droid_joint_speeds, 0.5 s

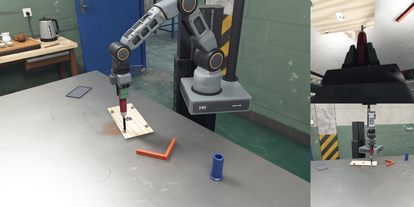R joints 67 24 100 -1 55 3, 240 -423 964, -1 -1 -100, 93 36 -2, 28. Torso joints 480. Base. Camera 1313 -374 1477, -88 8 -47, 9 100 -2

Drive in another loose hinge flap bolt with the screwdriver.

[0.00, 0.01, -0.02, 0.00, 0.01, 0.00, 1.00, 0.000, 0.000, 0.000, 0.000]
